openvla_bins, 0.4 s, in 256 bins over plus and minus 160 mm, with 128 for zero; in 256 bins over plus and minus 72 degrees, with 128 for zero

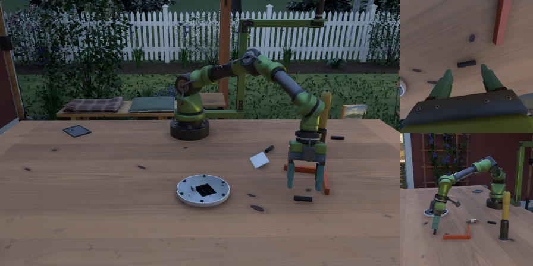R 294 146 928, -4 99 14, 98 6 -16, 66. Camera 539, 0 -92 -38

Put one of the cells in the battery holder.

130 136 131 128 127 128 178
